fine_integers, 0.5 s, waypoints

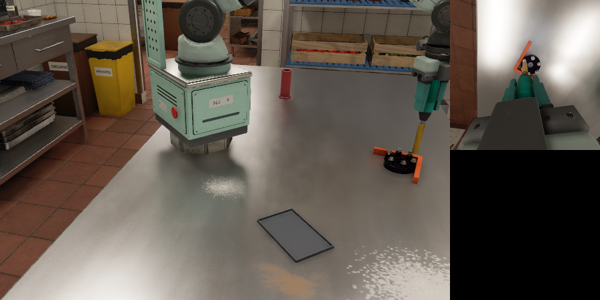R 399 -471 951, 0 0 -100, -95 32 0, 33. Camera -540 -1012 1318, 47 76 -46, 85 -53 0
39859,-47061,95118,-18315,25487,12,3299

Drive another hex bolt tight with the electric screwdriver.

40410,-46432,94923,-18319,25490,8,2295
